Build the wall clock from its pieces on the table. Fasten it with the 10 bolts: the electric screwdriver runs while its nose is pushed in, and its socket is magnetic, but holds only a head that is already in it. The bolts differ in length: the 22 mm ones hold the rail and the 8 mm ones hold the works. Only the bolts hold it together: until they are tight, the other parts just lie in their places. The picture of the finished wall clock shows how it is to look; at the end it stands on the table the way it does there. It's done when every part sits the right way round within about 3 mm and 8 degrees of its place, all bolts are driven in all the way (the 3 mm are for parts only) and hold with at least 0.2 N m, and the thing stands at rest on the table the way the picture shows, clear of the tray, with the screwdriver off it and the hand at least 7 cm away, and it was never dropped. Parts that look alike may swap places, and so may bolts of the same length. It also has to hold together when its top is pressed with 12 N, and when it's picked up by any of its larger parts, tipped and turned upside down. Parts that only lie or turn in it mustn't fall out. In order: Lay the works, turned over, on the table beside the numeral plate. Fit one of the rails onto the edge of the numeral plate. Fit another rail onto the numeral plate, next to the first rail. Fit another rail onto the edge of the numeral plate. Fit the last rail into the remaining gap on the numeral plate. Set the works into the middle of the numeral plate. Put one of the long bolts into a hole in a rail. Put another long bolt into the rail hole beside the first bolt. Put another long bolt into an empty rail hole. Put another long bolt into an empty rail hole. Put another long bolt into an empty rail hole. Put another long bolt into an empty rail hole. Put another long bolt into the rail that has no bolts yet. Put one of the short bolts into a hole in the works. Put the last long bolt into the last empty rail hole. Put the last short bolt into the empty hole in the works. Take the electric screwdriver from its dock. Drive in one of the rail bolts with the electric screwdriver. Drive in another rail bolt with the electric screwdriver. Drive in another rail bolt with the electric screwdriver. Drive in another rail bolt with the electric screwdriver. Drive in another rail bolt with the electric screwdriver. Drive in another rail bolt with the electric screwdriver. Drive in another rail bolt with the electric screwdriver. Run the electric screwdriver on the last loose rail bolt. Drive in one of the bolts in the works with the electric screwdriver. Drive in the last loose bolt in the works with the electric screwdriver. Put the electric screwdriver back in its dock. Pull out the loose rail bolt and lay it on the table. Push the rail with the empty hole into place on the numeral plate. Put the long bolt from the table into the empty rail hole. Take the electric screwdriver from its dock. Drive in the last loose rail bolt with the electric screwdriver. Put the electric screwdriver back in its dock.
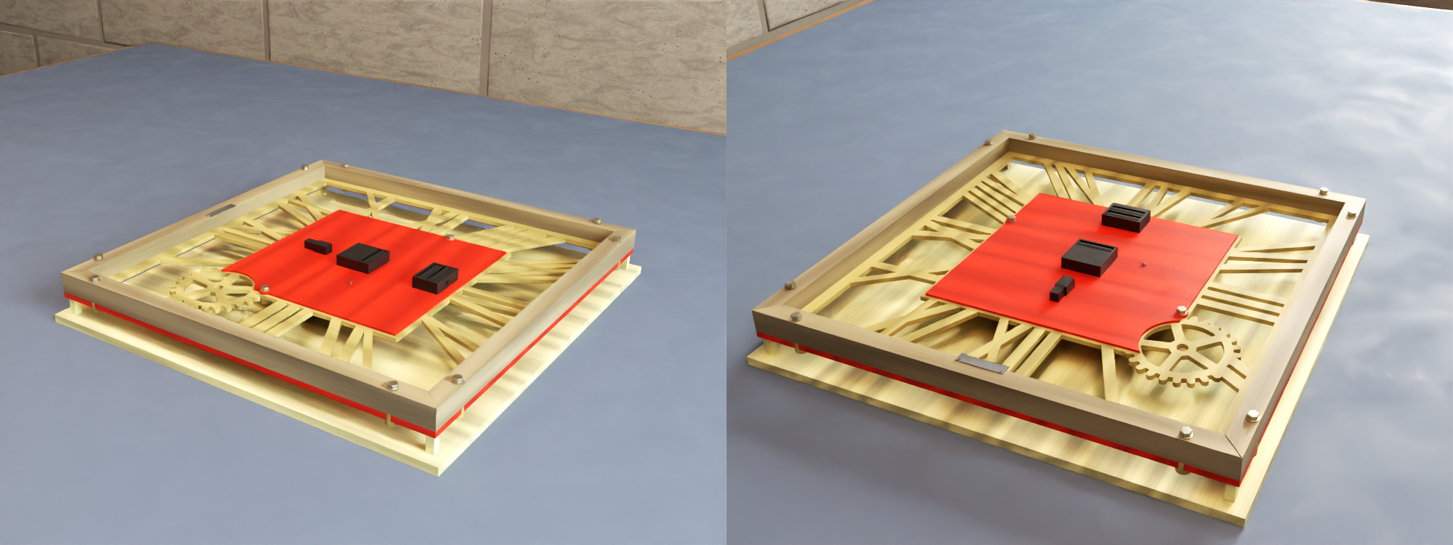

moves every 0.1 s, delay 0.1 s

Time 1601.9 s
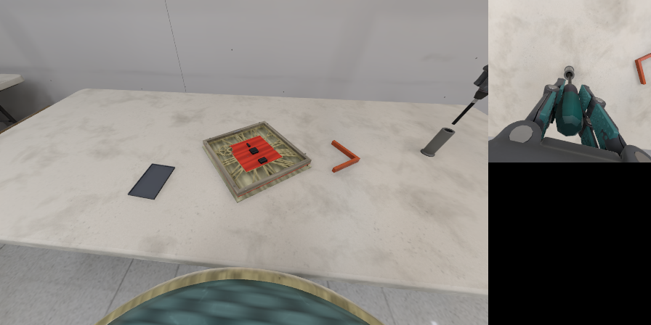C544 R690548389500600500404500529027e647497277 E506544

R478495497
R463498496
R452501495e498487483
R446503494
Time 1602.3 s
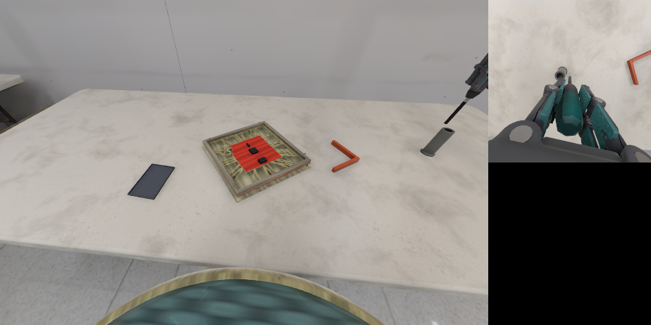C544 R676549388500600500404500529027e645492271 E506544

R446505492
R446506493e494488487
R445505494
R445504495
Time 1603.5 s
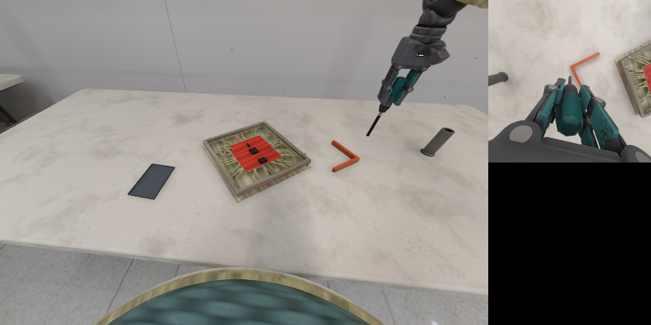C544 R607558383500600500404500529027e629474267 E506544

R445507496e480489509
R446508498
R447509498e478491513
R447507497
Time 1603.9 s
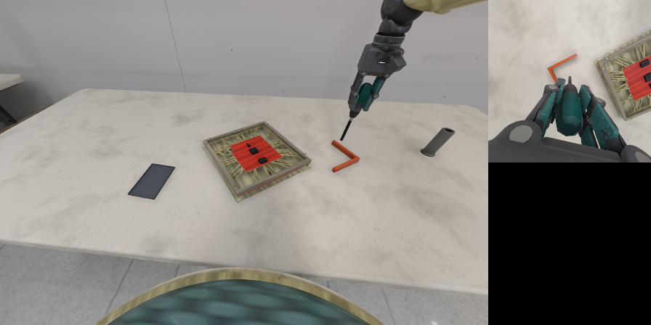C544 R584562382500600500404500529027e619469272 E506544

R447506496e476491512
R448507495
R453508495500500500500e477493512
R467511496
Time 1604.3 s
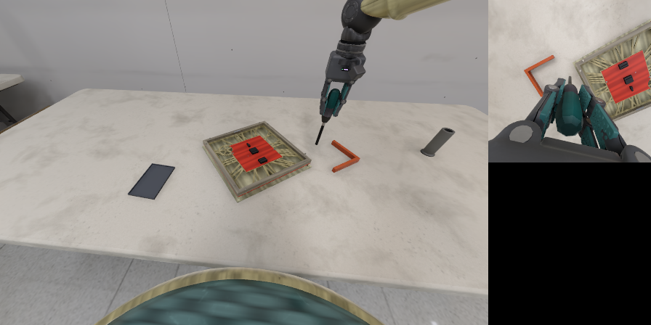C544 R562565380501600500404501529027e608465277 E506544

R483511497
R494507498
hold
R499499500
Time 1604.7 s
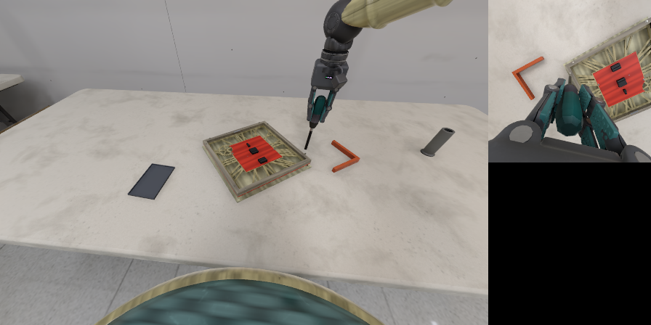C544 R558569379500600500404500529027e606465279 E506544

hold
hold
hold
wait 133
R500501496
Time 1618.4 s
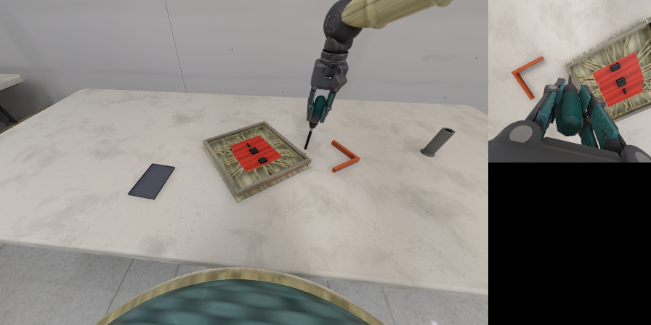C544 R558569379500600500404500529027e606465279 E506544

R500504492
R500505492
R499504496
R499503499
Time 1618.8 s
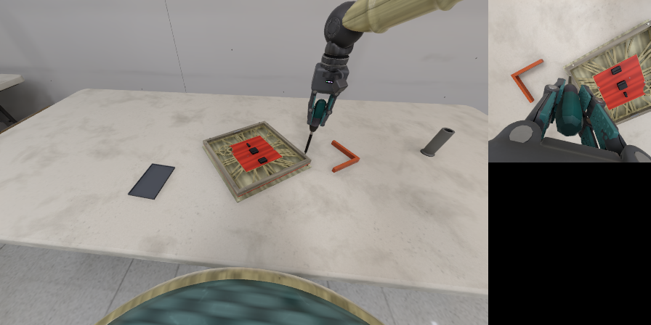C544 R557571377500600500404500529027e606465278 E506544

R500502501
R500501500
R499502500
R499503500
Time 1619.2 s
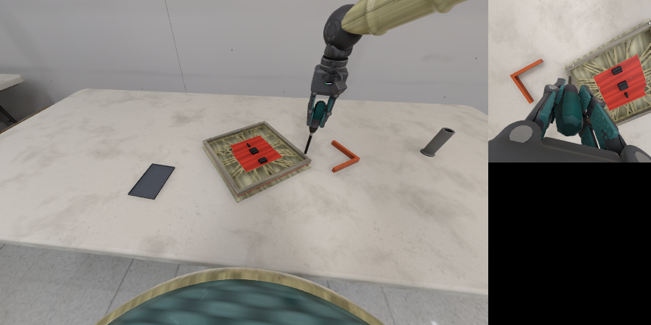C544 R557572377501600500404501529027e606465279 E506544

R500504500
R500504500
R500504499
R500504499
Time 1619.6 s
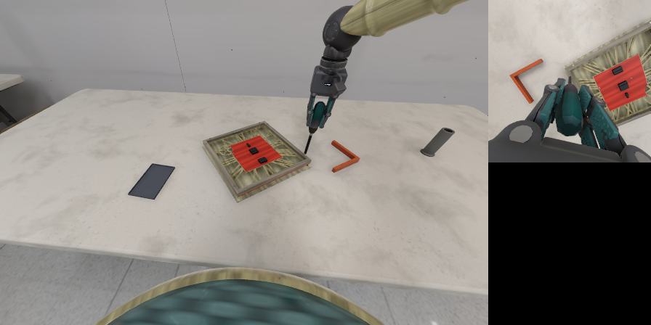C544 R557573377501600501404501529027e606465279 E506544

R500505499
hold
hold
R500503500
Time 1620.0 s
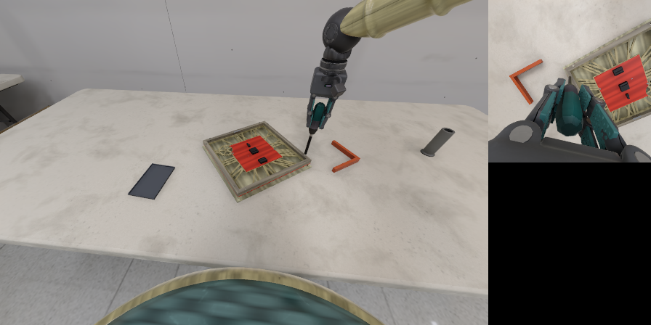C544 R558573377501600500404501529027e606465279 E506544

R500504500
hold
hold
hold
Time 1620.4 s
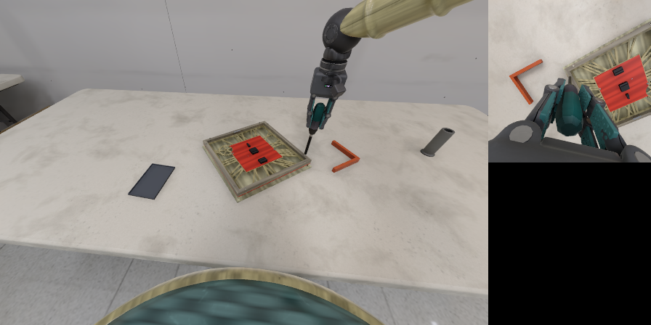C544 R558573377501600500404501529027e606465279 E506544

hold
hold
hold
hold
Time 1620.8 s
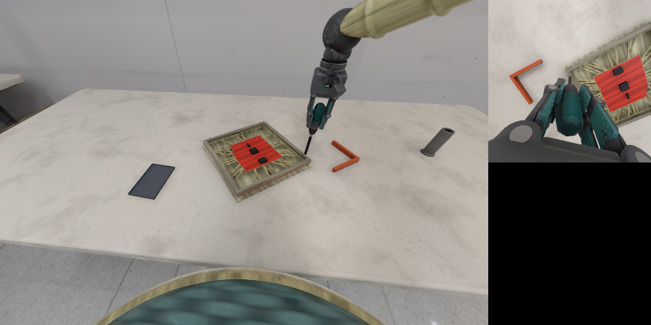C544 R558573377501600500404501529027e606465279 E506544

hold
hold
R500504500
hold
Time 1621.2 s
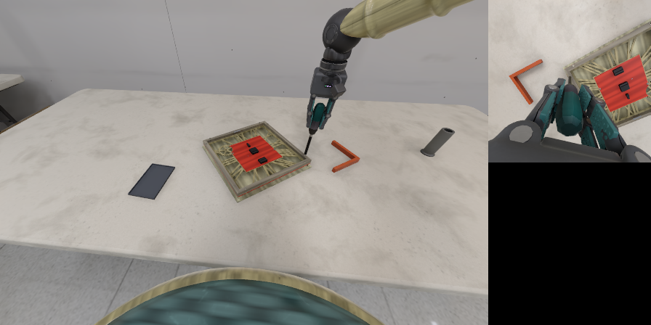C544 R558573377501600500404501529027e606465279 E506544

hold
R500504500
hold
hold
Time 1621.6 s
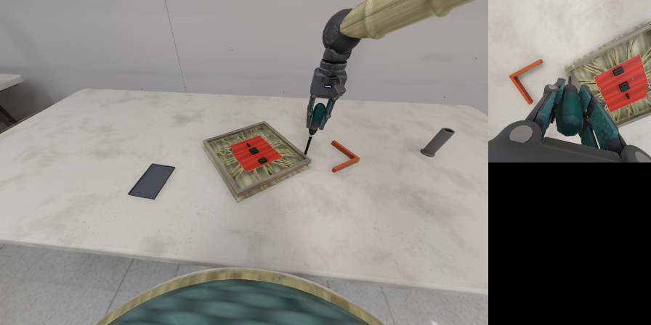C544 R558574377501600500404501529027e606465279 E506544

R500504500
hold
hold
R500504501
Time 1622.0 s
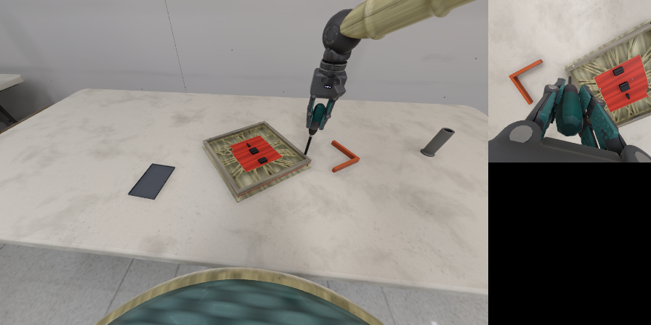C544 R558574377501600500404501529027e606465279 E506544

hold
R500505500
hold
hold
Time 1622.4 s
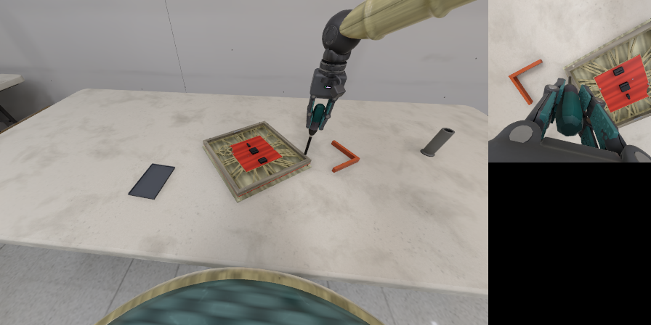C544 R558574377501600500404501529027e606465280 E506544

hold
hold
hold
hold
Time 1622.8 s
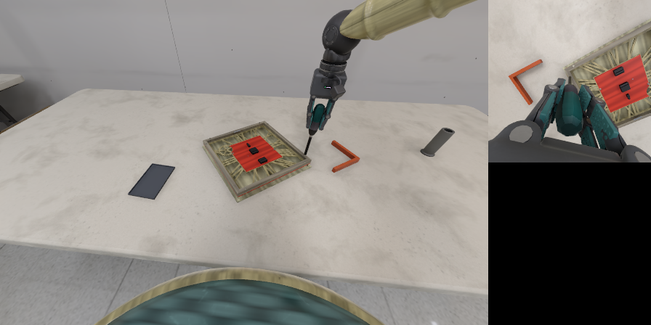C544 R558574377501600500404501529027e606465280 E506544

hold
hold
R500505500
hold
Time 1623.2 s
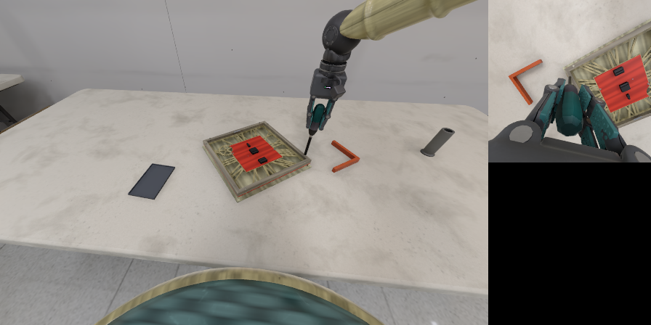C544 R558574377501600500404501529027e606465280 E506544

hold
hold
hold
hold
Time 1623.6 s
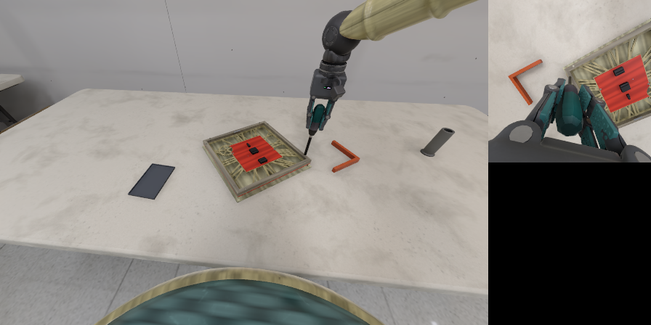C544 R558574377501600500404501529027e606465280 E506544

hold
hold
hold
R500505500
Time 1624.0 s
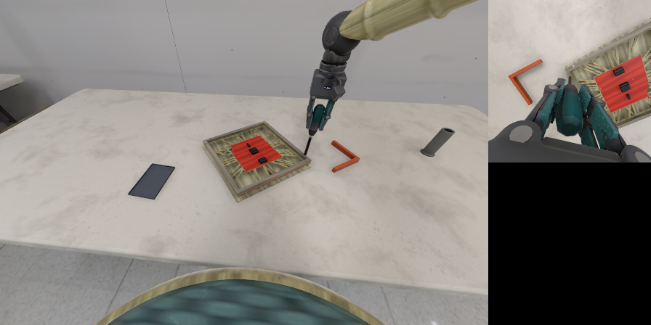C544 R558574377501600500404501529027e606465280 E506544

hold
hold
hold
hold
